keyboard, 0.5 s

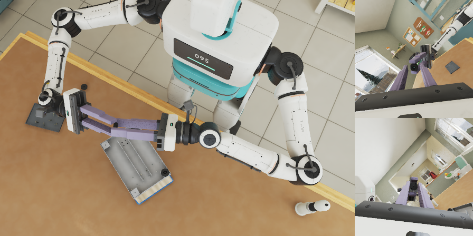R -184 832 275, 84 -32 -44, -5 76 -65, 28. L -165 831 272, -100 -1 9, 6 66 75, 42. Base. Camera 1220, 0 94 34, 100 0 0

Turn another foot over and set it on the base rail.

R> x3 L> x7
